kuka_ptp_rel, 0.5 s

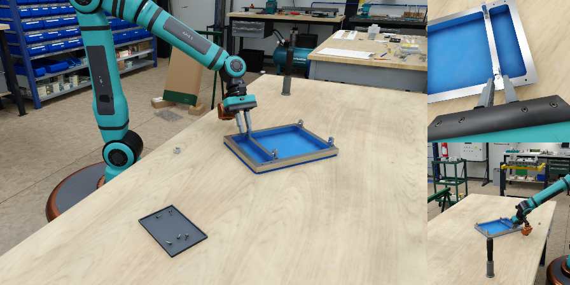R joints -15 -9 130 -39 50 -94, 571 25 41, 36 -40 -84, -74 -67 1, 20. Base. Camera 812 -1023 518, -29 85 -44, 94 33 0

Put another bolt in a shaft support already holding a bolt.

GRIP(10.0)
